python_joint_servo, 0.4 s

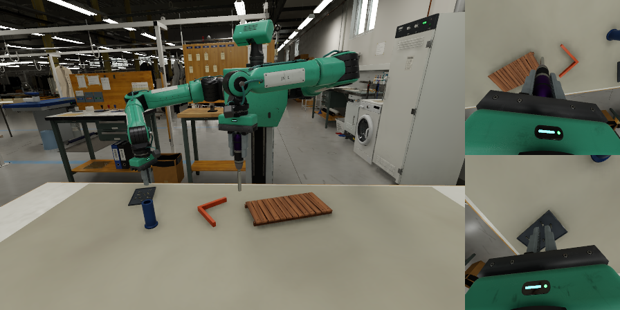R joints 72 70 -89 104 -99 76 -45, 523 -430 93, -2 1 -100, 98 -18 -2, 10. L joints 101 13 -100 77 102 -85 48, 649 -4 282, 0 0 -100, -26 -97 0, 29. Torso joints 646. Base. Camera 1316 118 515, -92 -20 -33, -19 98 -4
right.servo_j([1.256, 1.221, -1.557, 1.812, -1.733, 1.333, -0.778])
right.gripper.move(0.010)
left.servo_j([1.763, 0.222, -1.741, 1.344, 1.783, -1.482, 0.837])
left.gripper.move(0.029)
torso.move(0.646)
base.move(0.000, 0.000, 0.000)

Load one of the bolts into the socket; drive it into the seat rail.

right.servo_j([1.204, 1.224, -1.566, 1.694, -1.745, 1.250, -1.041])
left.servo_j([1.764, 0.223, -1.740, 1.345, 1.783, -1.483, 0.837])
left.gripper.move(0.000)
